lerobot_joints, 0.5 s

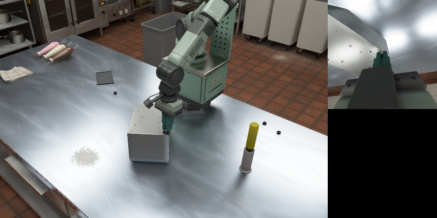R joints -62 49 -47 107 50 44 171, 425 190 173, 4 -1 -100, 5 100 0, 6. Camera 1136 790 892, -62 -54 -57, -66 75 0
{"j1.pos": -62.0, "j2.pos": 49.2, "j3.pos": -47.1, "j4.pos": 107.1, "j5.pos": 49.6, "j6.pos": 44.5, "j7.pos": 171.1, "grip.pos": 6}

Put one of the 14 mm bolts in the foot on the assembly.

{"j1.pos": -62.7, "j2.pos": 49.2, "j3.pos": -48.1, "j4.pos": 107.1, "j5.pos": 49.8, "j6.pos": 45.2, "j7.pos": 171.0, "grip.pos": 22}
